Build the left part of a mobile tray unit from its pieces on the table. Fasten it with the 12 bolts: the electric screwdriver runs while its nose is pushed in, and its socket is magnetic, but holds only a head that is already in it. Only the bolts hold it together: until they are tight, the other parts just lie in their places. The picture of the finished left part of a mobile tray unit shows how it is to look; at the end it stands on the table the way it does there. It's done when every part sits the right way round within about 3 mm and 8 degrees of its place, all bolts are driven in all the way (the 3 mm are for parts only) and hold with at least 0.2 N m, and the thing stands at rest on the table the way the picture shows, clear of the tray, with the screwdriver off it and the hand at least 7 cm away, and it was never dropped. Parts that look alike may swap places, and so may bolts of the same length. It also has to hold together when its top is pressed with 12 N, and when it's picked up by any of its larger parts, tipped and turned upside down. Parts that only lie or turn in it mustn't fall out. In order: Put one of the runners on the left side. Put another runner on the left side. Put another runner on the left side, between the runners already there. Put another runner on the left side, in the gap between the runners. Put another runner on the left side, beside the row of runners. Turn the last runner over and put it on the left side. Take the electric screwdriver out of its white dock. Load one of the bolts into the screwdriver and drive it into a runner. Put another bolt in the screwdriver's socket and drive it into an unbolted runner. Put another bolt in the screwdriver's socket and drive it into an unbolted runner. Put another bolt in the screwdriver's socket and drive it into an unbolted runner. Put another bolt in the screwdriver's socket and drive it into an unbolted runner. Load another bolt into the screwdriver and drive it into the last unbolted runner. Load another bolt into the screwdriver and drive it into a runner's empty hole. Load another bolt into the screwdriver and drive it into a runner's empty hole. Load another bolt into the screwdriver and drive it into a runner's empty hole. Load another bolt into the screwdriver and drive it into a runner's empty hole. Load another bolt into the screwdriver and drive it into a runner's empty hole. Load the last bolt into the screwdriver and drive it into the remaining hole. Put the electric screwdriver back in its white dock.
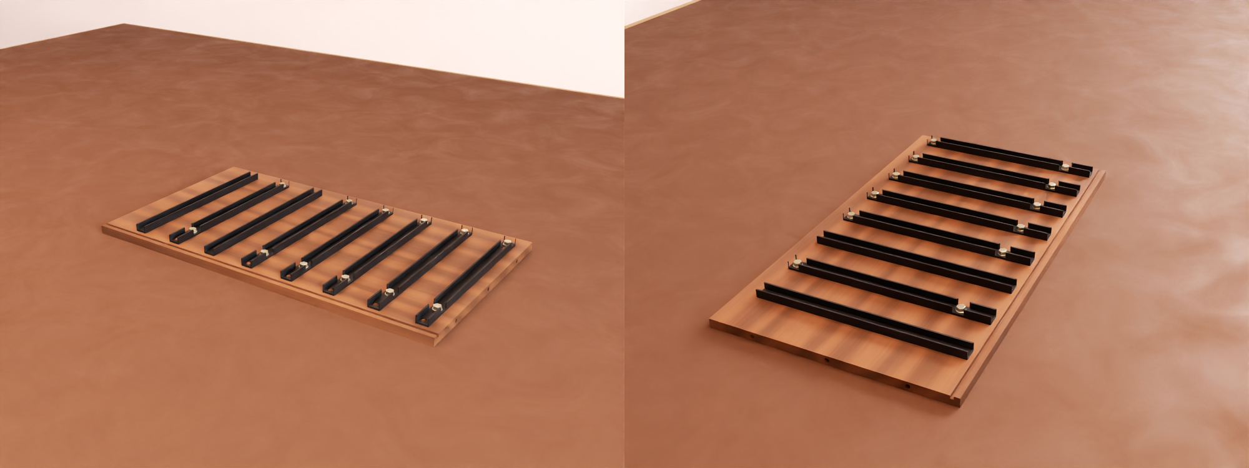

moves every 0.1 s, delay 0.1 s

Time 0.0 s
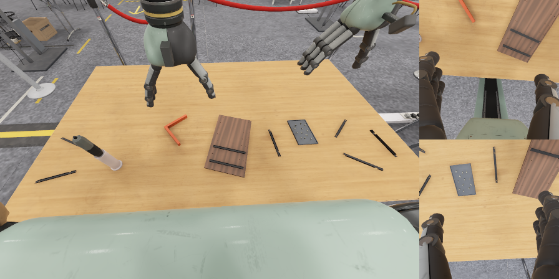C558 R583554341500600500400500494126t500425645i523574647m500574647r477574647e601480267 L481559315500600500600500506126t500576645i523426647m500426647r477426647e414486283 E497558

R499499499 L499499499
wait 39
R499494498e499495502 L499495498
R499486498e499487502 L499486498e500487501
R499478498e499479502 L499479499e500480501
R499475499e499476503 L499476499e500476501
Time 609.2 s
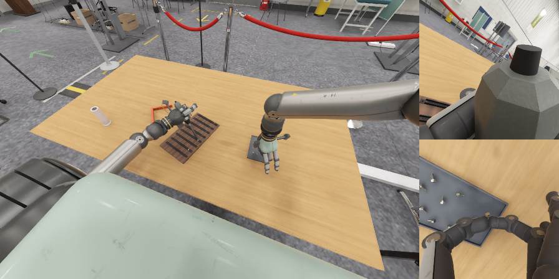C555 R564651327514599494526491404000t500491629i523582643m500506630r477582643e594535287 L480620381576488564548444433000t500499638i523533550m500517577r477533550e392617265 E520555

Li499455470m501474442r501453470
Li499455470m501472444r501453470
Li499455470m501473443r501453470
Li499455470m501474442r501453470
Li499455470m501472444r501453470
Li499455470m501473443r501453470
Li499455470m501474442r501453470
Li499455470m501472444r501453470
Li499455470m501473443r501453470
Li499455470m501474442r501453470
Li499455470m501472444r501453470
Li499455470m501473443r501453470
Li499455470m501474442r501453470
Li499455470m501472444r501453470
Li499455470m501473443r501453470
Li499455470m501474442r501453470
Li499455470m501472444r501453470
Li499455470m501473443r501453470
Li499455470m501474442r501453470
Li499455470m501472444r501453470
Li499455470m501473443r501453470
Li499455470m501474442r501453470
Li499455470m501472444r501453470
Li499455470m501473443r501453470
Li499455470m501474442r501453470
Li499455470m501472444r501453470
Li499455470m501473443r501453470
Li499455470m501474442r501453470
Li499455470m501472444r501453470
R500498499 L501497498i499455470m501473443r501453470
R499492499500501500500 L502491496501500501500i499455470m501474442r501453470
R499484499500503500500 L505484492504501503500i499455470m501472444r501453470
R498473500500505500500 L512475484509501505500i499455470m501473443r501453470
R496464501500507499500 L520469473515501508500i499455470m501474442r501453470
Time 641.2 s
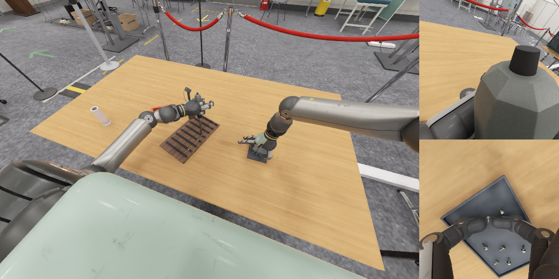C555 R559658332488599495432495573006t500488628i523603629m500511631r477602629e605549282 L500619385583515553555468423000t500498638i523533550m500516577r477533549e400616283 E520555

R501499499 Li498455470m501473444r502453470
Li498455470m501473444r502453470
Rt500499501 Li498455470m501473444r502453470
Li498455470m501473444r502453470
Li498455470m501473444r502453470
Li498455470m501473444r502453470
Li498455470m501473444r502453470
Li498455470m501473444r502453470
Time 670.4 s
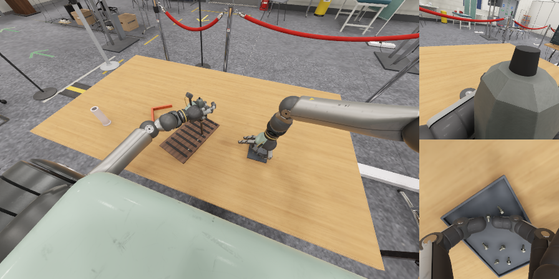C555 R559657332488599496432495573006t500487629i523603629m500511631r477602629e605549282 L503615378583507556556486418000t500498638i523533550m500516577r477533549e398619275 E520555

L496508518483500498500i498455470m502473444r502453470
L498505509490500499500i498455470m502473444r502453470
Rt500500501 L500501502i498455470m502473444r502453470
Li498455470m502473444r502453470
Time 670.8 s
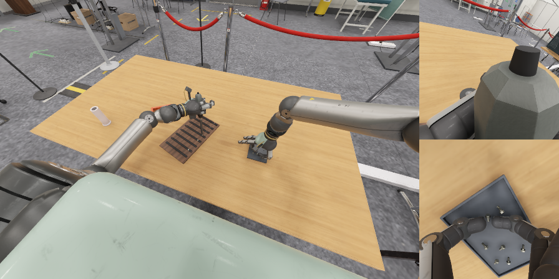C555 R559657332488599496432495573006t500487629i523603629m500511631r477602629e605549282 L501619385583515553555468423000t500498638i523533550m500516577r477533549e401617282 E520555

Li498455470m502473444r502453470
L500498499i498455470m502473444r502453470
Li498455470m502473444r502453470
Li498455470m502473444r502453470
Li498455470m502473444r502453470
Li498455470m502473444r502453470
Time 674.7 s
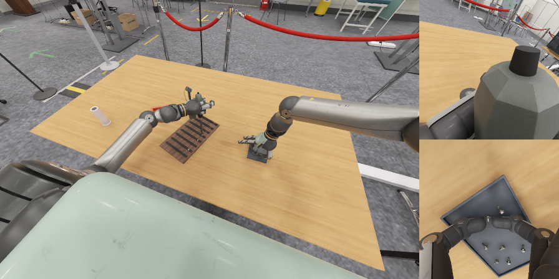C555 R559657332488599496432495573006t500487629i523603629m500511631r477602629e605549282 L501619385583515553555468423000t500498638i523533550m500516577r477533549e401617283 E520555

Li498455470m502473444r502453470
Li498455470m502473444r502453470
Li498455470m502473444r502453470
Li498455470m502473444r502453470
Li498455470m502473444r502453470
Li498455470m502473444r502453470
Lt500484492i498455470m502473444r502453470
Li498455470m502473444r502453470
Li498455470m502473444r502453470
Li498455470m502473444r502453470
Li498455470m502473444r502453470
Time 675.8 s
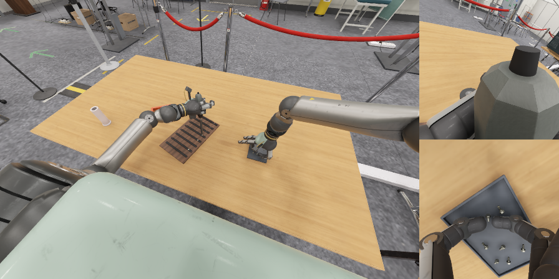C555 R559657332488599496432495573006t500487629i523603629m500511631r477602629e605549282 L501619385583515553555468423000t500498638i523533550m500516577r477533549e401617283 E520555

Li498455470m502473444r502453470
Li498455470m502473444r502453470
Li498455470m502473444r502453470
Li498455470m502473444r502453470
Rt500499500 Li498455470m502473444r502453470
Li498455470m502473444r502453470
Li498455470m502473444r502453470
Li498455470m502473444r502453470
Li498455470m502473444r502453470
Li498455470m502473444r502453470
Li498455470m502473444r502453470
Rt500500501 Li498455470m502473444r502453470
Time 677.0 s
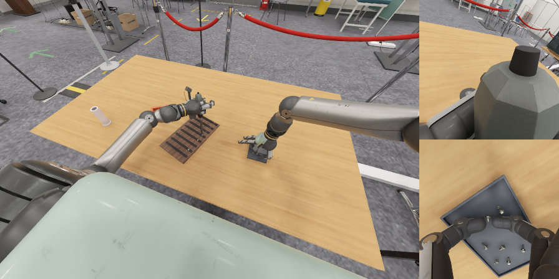C555 R559657332488599496432495573006t500487629i523603629m500511631r477602629e605549282 L501619385583515553555468423000t500498638i523533550m500516577r477533549e401617283 E520555

Li498455470m502473444r502453470
Li498455470m502473444r502453470
Li498455470m502473444r502453470
Li498455470m502473444r502453470
Li498455470m502473444r502453470
Li498455470m502473444r502453470
Li498455470m502473444r502453470
Lt500484491i498455470m502473444r502453470
Li498455470m502473444r502453470
Li498455470m502473444r502453470
Li498455470m502473444r502453470
Li498455470m502473444r502453470
Lt500485493i498455470m502473444r502453470
Li498455470m502473444r502453470
Li498455470m502473444r502453470
Lt500485493i498455470m502473444r502453470
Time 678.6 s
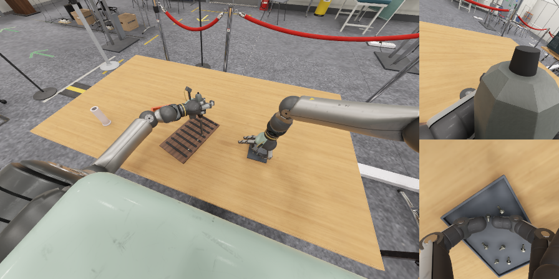C555 R559657332488599496432495573006t500487629i523603629m500511631r477602629e605549282 L501619385583515553555468423000t500497637i523533550m500516577r477533549e401617283 E520555

Li498455470m502473444r502453470
Li498455470m502473444r502453470
Li498455470m502473444r502453470
Li498455470m502473444r502453470
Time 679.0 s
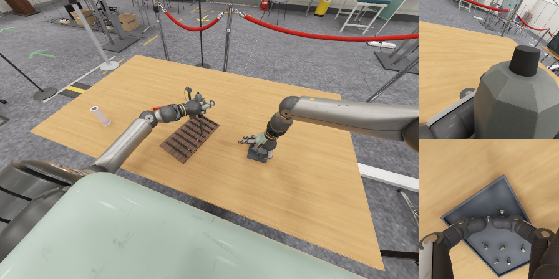C555 R559657332488599496432495573006t500487629i523603629m500511631r477602629e605549282 L501619385583515553555468423000t500497638i523533550m500516577r477533549e401617283 E520555

Li498455470m502473444r502453470
Rt500499500 Li498455470m502473444r502453470
Li498455470m502473444r502453470
Lt500485493i498455470m502473444r502453470
Li498455470m502473444r502453470
Li498455470m502473444r502453470
Li498455470m502473444r502453470
Li498455470m502473444r502453470
Li498455470m502473444r502453470
Rt500500501 Li498455470m502473444r502453470
Li498455470m502473444r502453470
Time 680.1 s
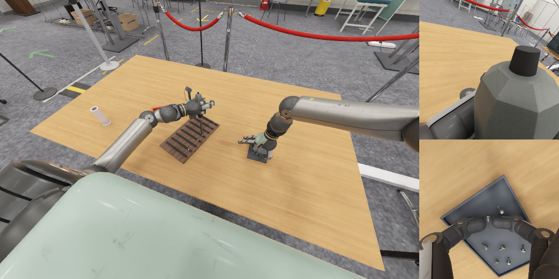C555 R559657332488599496432495573006t500487629i523603629m500511631r477602629e605549282 L501619385583515553555468423000t500498638i523533550m500516577r477533549e401617283 E520555

L501499499499500501500i498455470m502473444r502453470
L501501499i498455470m502473444r502453470
L500502499i498455470m502473444r502453470
L500503498i498455470m502473444r502453470
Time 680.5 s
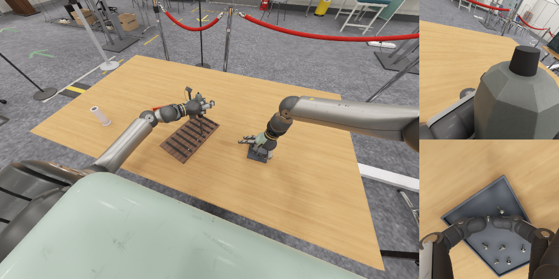C555 R559657332488599496432495573006t500487629i523603629m500511631r477602629e605549282 L501619385583516553555468423000t500498638i523533550m500516577r477533549e401617283 E520555

L500504498i498455470m502473444r502453470
L500504499i498455470m502473444r502453470
L500502499i498455470m502473444r502453470
L501498498i498455470m502473444r502453470
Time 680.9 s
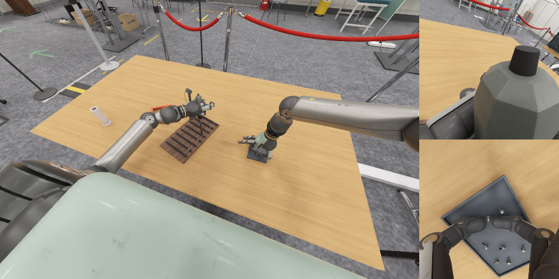C555 R559657332488599496432495573006t500487629i523603629m500511631r477602629e605549282 L501621385583516553555468423000t500498638i523533550m500516577r477533549e401617283 E520555

Li498455470m502473444r502453470
L500498499i498455470m502473444r502453470
L500498499i498455470m502473444r502453470
Li498455470m502473444r502453470
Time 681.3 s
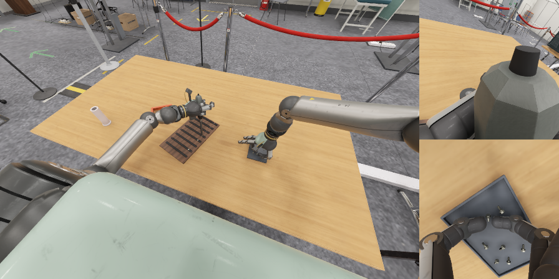C555 R559657332488599496432495573006t500487629i523603629m500511631r477602629e605549282 L501621385583516553555468423000t500498638i523533550m500516577r477533549e401617283 E520555

Li498455470m502473444r502453470
Lt500484492i498455470m502473444r502453470
Li498455470m502473444r502453470
Rt500499500 Li498455470m502473444r502453470
Li498455470m502473444r502453470
Li498455470m502473444r502453470
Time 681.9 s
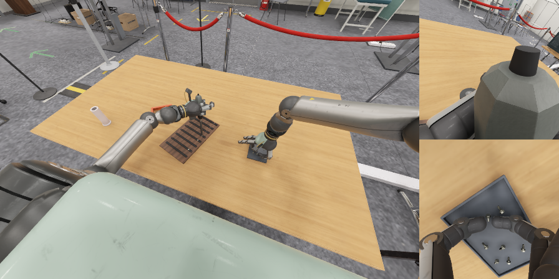C555 R559657332488599496432495573006t500487629i523603629m500511631r477602629e605549282 L501621385583516553555468423000t500498638i523533550m500516577r477533549e401617282 E520555

Li498455470m502473444r502453470
Li498455470m502473444r502453470
Li498455470m502473444r502453470
Li498455470m502473444r502453470
Li498455470m502473444r502453470
Li498455470m502473444r502453470
Li498455470m502473444r502453470
Rt500500501 Li498455470m502473444r502453470
Li498455470m502473444r502453470
Li498455470m502473444r502453470
Li498455470m502473444r502453470
Li498455470m502473444r502453470
Li498455470m502473444r502453470
Li498455470m502473444r502453470
Li498455470m502473444r502453470
Lt500484491i498455470m502473444r502453470
Li498455470m502473444r502453470
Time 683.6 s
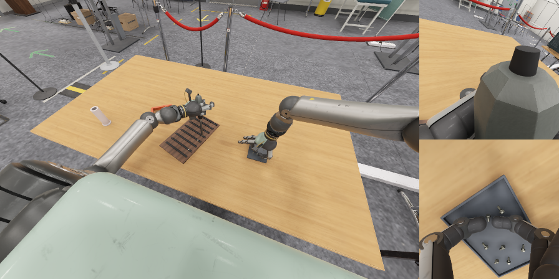C555 R559657332488599496432495573006t500487629i523603629m500511631r477602629e605549282 L501621385583516553555468423000t500498638i523533550m500516577r477533549e401617283 E520555

Li498455470m502473444r502453470
Li498455470m502473444r502453470
Li498455470m502473444r502453470
Lt500485493i498455470m502473444r502453470
Li498455470m502473444r502453470
Li498455470m502473444r502453470
Lt500485493i498455470m502473444r502453470
Rt500499500 Li498455470m502473444r502453470
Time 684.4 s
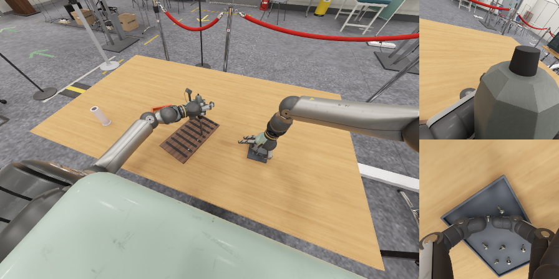C555 R559657332488599496432495573006t500487629i523603629m500511631r477602629e605549282 L501621385583516553555468423000t500497637i523533550m500516577r477533549e401617283 E520555

Li498455470m502473444r502453470
Li498455470m502473444r502453470
Li498455470m502473444r502453470
Li498455470m502473444r502453470
Li498455470m502473444r502453470
Li498455470m502473444r502453470
Li498455470m502473444r502453470
Rt500500501 Li498455470m502473444r502453470
Lt500485493i498455470m502473444r502453470
Li498455470m502473444r502453470
Li498455470m502473444r502453470
Li498455470m502473444r502453470
Li498455470m502473444r502453470
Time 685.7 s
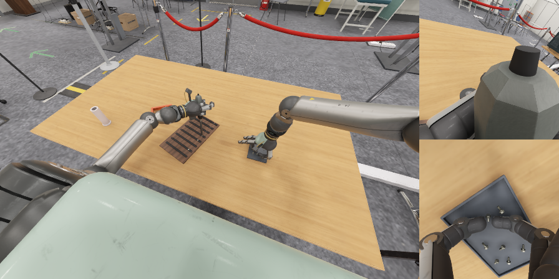C555 R559657332488599496432495573006t500487629i523603629m500511631r477602629e605549282 L501621385583516553555468423000t500498638i523533550m500516577r477533549e401617282 E520555

Li498455470m502473444r502453470
Li498455470m502473444r502453470
Li498455470m502473444r502453470
Li498455470m502473444r502453470
Li498455470m502473444r502453470
Li498455470m502473444r502453470
Li498455470m502473444r502453470
Rt500499500 Li498455470m502473444r502453470
Rt500499500 Li498455470m502473444r502453470
Rt500499500 Li498455470m502473444r502453470
Rt500499500 Li498455470m502473444r502453470
Rt500500501 Li498455470m502473444r502453470
Rt500500501 Li498455470m502473444r502453470
Li498455470m502473444r502453470
Lt500484492i498455470m502473444r502453470
Li498455470m502473444r502453470
Li498455470m502473444r502453470
Li498455470m502473444r502453470
Li498455470m502473444r502453470
Rt500500499 Li498455470m502473444r502453470
Rt500500499 Li498455470m502473444r502453470
Rt500500499 Li498455470m502473444r502453470
Rt500500501 Li498455470m502473444r502453470
Rt500500501 Li498455470m502473444r502453470
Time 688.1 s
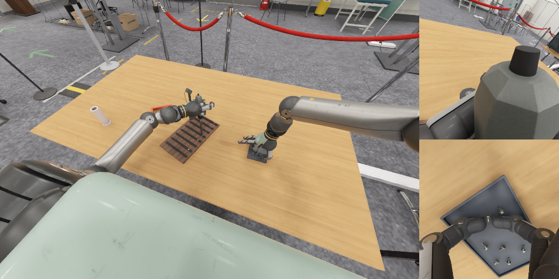C555 R559657332488599496432495573006t500487628i523603629m500511631r477602629e605549282 L501621385583516553555468423000t500498638i523533550m500516577r477533549e401617282 E520555

Li498455470m502473444r502453470
Li498455470m502473444r502453470
Li498455470m502473444r502453470
Li498455470m502473444r502453470
Li498455470m502473444r502453470
Li498455470m502473444r502453470
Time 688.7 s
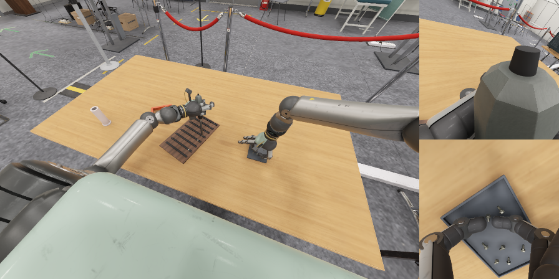C555 R559657332488599496432495573006t500488629i523603629m500511631r477602629e605549282 L501621385583516553555468423000t500498638i523533550m500516577r477533549e401617282 E520555

Li498455470m502473444r502453470
Li498455470m502473444r502453470
Lt500484491i498455470m502473444r502453470
Li498455470m502473444r502453470
Rt500499500 Li498455470m502473444r502453470
Li498455470m502473444r502453470
Li498455470m502473444r502453470
Lt500485493i498455470m502473444r502453470
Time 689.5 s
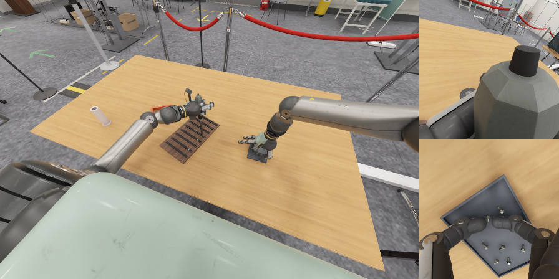C555 R559657332488599496432495573006t500487629i523603629m500511631r477602629e605549282 L501621385583516553555468423000t500497637i523533550m500516577r477533549e401617282 E520555

Li498455470m502473444r502453470
Rt500500501 Li498455470m502473444r502453470
Lt500485493i498455470m502473444r502453470
Li498455470m502473444r502453470
Li498455470m502473444r502453470
Li498455470m502473444r502453470
Li498455470m502473444r502453470
Li498455470m502473444r502453470
Li498455470m502473444r502453470
Li498455470m502473444r502453470
Li498455470m502473444r502453470
Li498455470m502473444r502453470
Li498455470m502473444r502453470
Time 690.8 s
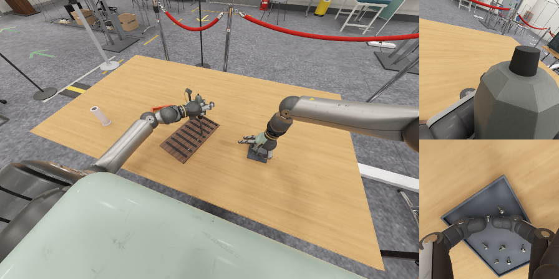C555 R559657332488599496432495573006t500487629i523603629m500511631r477602629e605549282 L501621385583516553555468423000t500497638i523533550m500516577r477533549e401617282 E520555

Li498455470m502473444r502453470
Li498455470m502473444r502453470
Li498455470m502473444r502453470
Lt500485493i498455470m502473444r502453470
Li498455470m502473444r502453470
Li498455470m502473444r502453470
Li498455470m502473444r502453470
Li498455470m502473444r502453470
Li498455470m502473444r502453470
Li498455470m502473444r502453470
Rt500499500 Li498455470m502473444r502453470
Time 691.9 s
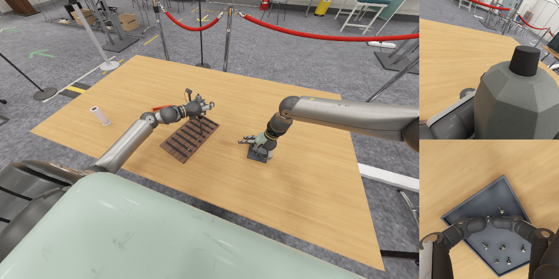C555 R559657332488599496432495573006t500487629i523603629m500511631r477602629e605549282 L501621385583516553555468423000t500498638i523533550m500516577r477533549e401617282 E520555

Li498455470m502473444r502453470
Li498455470m502473444r502453470
Li498455470m502473444r502453470
Li498455470m502473444r502453470
Li498455470m502473444r502453470
Li498455470m502473444r502453470
Rt500500501 Li498455470m502473444r502453470
Li498455470m502473444r502453470
Li498455470m502473444r502453470
Li498455470m502473444r502453470
Lt500484492i498455470m502473444r502453470
Li498455470m502473444r502453470
Li498455470m502473444r502453470
Li498455470m502473444r502453470
Li498455470m502473444r502453470
Li498455470m502473444r502453470
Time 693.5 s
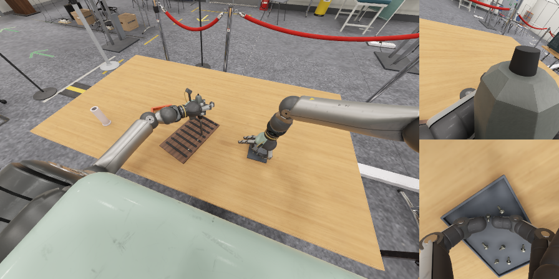C555 R559657332488599496432495573006t500487629i523603629m500511631r477602629e605549282 L501621385583516553555468423000t500498638i523533550m500516577r477533549e401617283 E520555

Li498455470m502473444r502453470
Li498455470m502473444r502453470
Li498455470m502473444r502453470
Li498455470m502473444r502453470
Li498455470m502473444r502453470
Li498455470m502473444r502453470
Li498455470m502473444r502453470
Li498455470m502473444r502453470
Li498455470m502473444r502453470
Li498455470m502473444r502453470
Li498455470m502473444r502453470
Lt500484491i498455470m502473444r502453470
Li498455470m502473444r502453470
Li498455470m502473444r502453470
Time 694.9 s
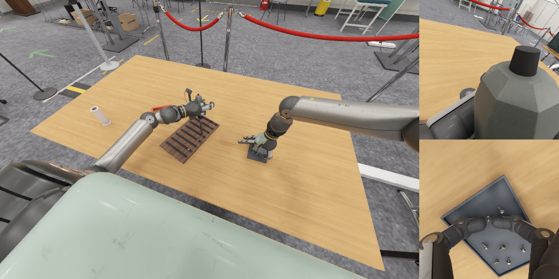C555 R559657332488599496432495573006t500487629i523603629m500511631r477602629e605549282 L501621385583516553555468423000t500498638i523533550m500516577r477533549e401617283 E520555

Rt500499500 Li498455470m502473444r502453470
Li498455470m502473444r502453470
Lt500485493i498455470m502473444r502453470
Li498455470m502473444r502453470
Li498455470m502473444r502453470
Lt500485493i498455470m502473444r502453470
Li498455470m502473444r502453470
Li498455470m502473444r502453470
Rt500500501 Li498455470m502473444r502453470
Li498455470m502473444r502453470
Li498455470m502473444r502453470
L501498499500500501500i498455470m502473444r502453470
Li498455470m502473444r502453470
Li498455470m502473444r502453470
L500498499i498455470m502473444r502453470
L500498500i498455470m502473444r502453470
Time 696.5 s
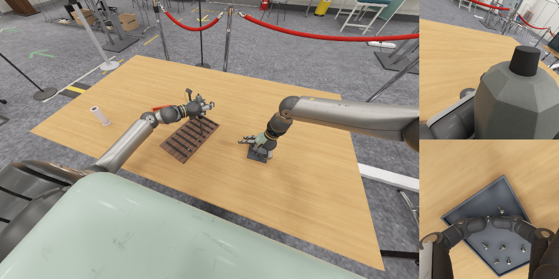C555 R559657332488599496432495573006t500487629i523603629m500511631r477602629e605549282 L501621385583516553555468423000t500497638i523533550m500516577r477533549e401617283 E520555

Li498455470m502473444r502453470
L502495492505500501500i498455470m502473444r502453470
L504491483512500503500i498455470m502473444r502453470
L504490478515500503500i498455470m502473444r502453470
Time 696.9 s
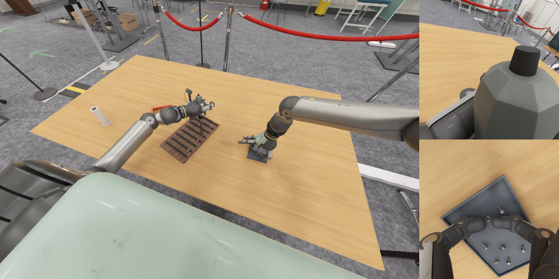C555 R559657332488599495432495573006t500487629i523603629m500511631r477602629e605549282 L502620383583513554555473421000t500497638i523533550m500516577r477533549e401617282 E520555

L504491477516500503500i498455470m502473444r502453470
L504493476516500503500t500485493i498455470m502473444r502453470
L504494477515500502500i498455470m502473444r502453470
L503497483511500501500i498455470m502473444r502453470
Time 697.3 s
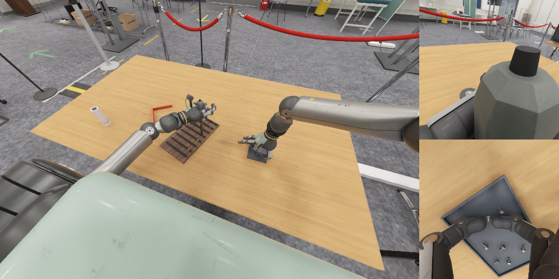C555 R559657332488599496432495573006t500488629i523603629m500511631r477602629e605549282 L503616374583504556556495417000t500497638i523533550m500516577r477533549e398619274 E520555

Li498455470m502473444r502453470
Rt500499500 L500501498i498455470m502473444r502453470
L500501499i498455470m502473444r502453470
Li498455470m502473444r502453470
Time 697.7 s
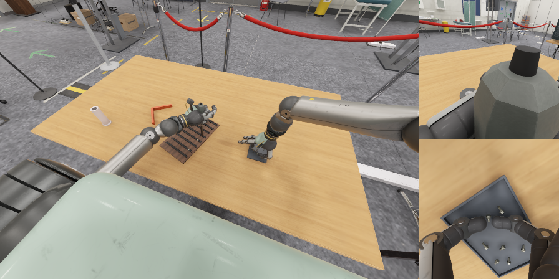C555 R559657332488599496432495573006t500487629i523603629m500511631r477602629e605549282 L504615372583501556556501417000t500498638i523533550m500516577r477533549e398620270 E520555

Li498455470m502473444r502453470
Li498455470m502473444r502453470
Li498455470m502473444r502453470
Li498455470m502473444r502453470
L500499499i498455470m502473444r502453470
L500496499i498455470m502473444r502453470
L500494499i498455470m502473444r502453470
L500492499i498455470m502473444r502453470
L499495504496500500500i498455470m502473444r502453470
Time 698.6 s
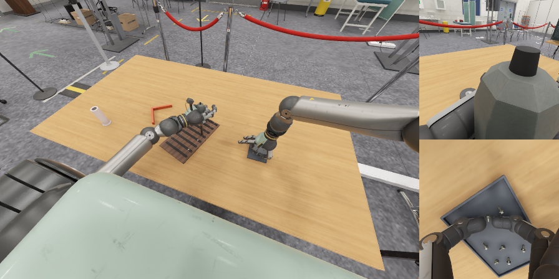C555 R559657332488599495432495573006t500487629i523603629m500511631r477602629e605549282 L504614371583501556556501417000t500498638i523533550m500516577r477533549e398620270 E520555

Rt500500501 L498499512491500499500i498455470m502473444r502453470
L497505520484500498500t500484492i498455470m502473444r502453470
L496509525479500497500i498455470m502473444r502453470
L496509523480500498500i498455470m502473444r502453470
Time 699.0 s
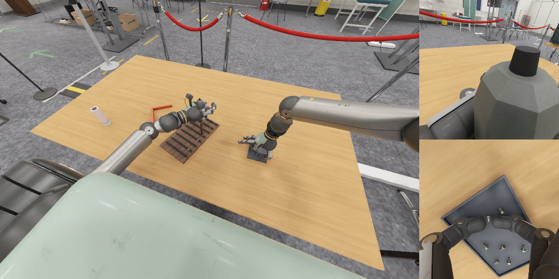C555 R559657332488599496432495573006t500487629i523603629m500511631r477602629e605549282 L503615376583506556556489418000t500498638i523533550m500516577r477533549e399619275 E520555

L498508517485500499500i498455470m502473444r502453470
L499504509491500500500i498455470m502473444r502453470
Rt500501500 Li498455470m502473444r502453470
Li498455470m502473444r502453470
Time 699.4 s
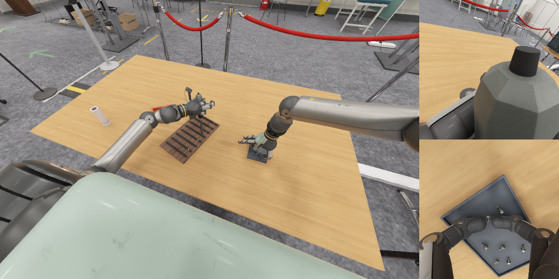C555 R559657332488599496432495573006t500487629i523603629m500511631r477602629e605549282 L501619384583515553555469423000t500498638i523533550m500516577r477533549e401617282 E520555

Li498455470m502473444r502453470
Rt500499500 L500498499i498455470m502473444r502453470
Rt500499500 Li498455470m502473444r502453470
Li498455470m502473444r502453470
Li498455470m502473444r502453470
